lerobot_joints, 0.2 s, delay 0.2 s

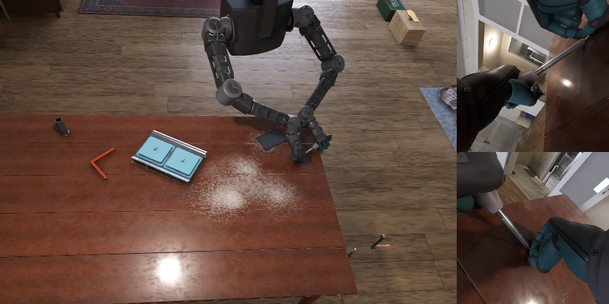R joints 70 10 -104 72 35 -56 82, 600 32 -5, 1 0 -100, 100 8 1, 0, tips 17 41 106, 20 50 107, 7 45 63, -10 43 56. L joints 37 36 -73 93 -30 -63 68, 613 193 23, 53 40 -75, -85 24 -48, 0, tips 36 -62 103, 20 -35 72, 6 -33 71, -9 -30 65. Torso joints 417. Base. Camera 1377 -787 1419, -53 28 -80, 37 93 8
{"right_j1.pos": 69.6, "right_j2.pos": 10.2, "right_j3.pos": -104.0, "right_j4.pos": 71.7, "right_j5.pos": 34.7, "right_j6.pos": -56.0, "right_j7.pos": 82.4, "right_grip.pos": 0, "right_thumb_x.pos": 17.5, "right_thumb_y.pos": 40.7, "right_thumb_z.pos": 105.8, "right_index_x.pos": 19.6, "right_index_y.pos": 49.9, "right_index_z.pos": 107.0, "right_middle_x.pos": 6.9, "right_middle_y.pos": 45.4, "right_middle_z.pos": 62.8, "right_ring_x.pos": -10.0, "right_ring_y.pos": 42.8, "right_ring_z.pos": 55.9, "left_j1.pos": 36.7, "left_j2.pos": 36.4, "left_j3.pos": -73.1, "left_j4.pos": 93.1, "left_j5.pos": -29.8, "left_j6.pos": -63.5, "left_j7.pos": 68.1, "left_grip.pos": 0, "left_thumb_x.pos": 35.9, "left_thumb_y.pos": -61.8, "left_thumb_z.pos": 103.4, "left_index_x.pos": 19.6, "left_index_y.pos": -34.6, "left_index_z.pos": 71.7, "left_middle_x.pos": 5.6, "left_middle_y.pos": -33.4, "left_middle_z.pos": 70.7, "left_ring_x.pos": -9.0, "left_ring_y.pos": -30.3, "left_ring_z.pos": 65.3, "t1.pos": 417.2, "forward.pos": 0.0, "left.pos": 0.0, "turn_left.pos": 0.0}

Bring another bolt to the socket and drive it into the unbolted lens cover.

{"right_j1.pos": 69.5, "right_j2.pos": 10.2, "right_j3.pos": -104.1, "right_j4.pos": 71.5, "right_j5.pos": 34.8, "right_j6.pos": -55.9, "right_j7.pos": 82.4, "right_grip.pos": 0, "right_thumb_x.pos": 20.6, "right_thumb_y.pos": 60.6, "right_thumb_z.pos": 91.4, "right_index_x.pos": 23.5, "right_index_y.pos": 31.9, "right_index_z.pos": 92.5, "right_middle_x.pos": 6.8, "right_middle_y.pos": 44.9, "right_middle_z.pos": 63.0, "right_ring_x.pos": -10.1, "right_ring_y.pos": 42.8, "right_ring_z.pos": 55.8, "left_j1.pos": 36.9, "left_j2.pos": 35.7, "left_j3.pos": -73.1, "left_j4.pos": 92.8, "left_j5.pos": -29.8, "left_j6.pos": -64.4, "left_j7.pos": 67.5, "left_grip.pos": 0, "left_thumb_x.pos": 34.5, "left_thumb_y.pos": -64.0, "left_thumb_z.pos": 102.2, "left_index_x.pos": 21.4, "left_index_y.pos": -44.6, "left_index_z.pos": 57.8, "left_middle_x.pos": 5.3, "left_middle_y.pos": -44.4, "left_middle_z.pos": 60.7, "left_ring_x.pos": -9.8, "left_ring_y.pos": -40.4, "left_ring_z.pos": 51.5, "t1.pos": 417.0, "forward.pos": 0.0, "left.pos": 0.0, "turn_left.pos": 0.0}
